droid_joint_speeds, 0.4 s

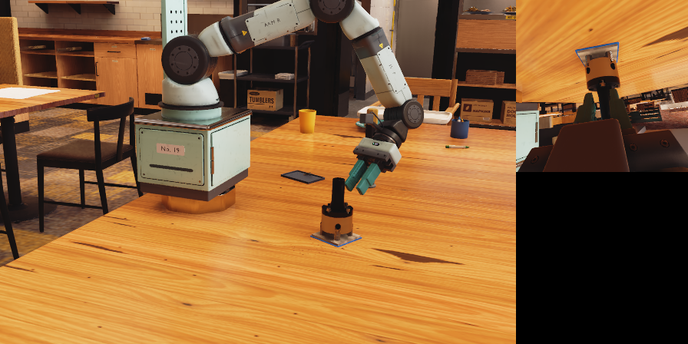R joints -13 61 5 91 -41 72 -19, 428 -33 110, -33 -68 -65, 90 -43 -1, 24. Camera 705 -1314 498, -36 89 -27, 92 38 1

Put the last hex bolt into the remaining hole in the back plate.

[0.00, 0.00, 0.00, -0.01, 0.00, 0.01, -0.01, 0.69]
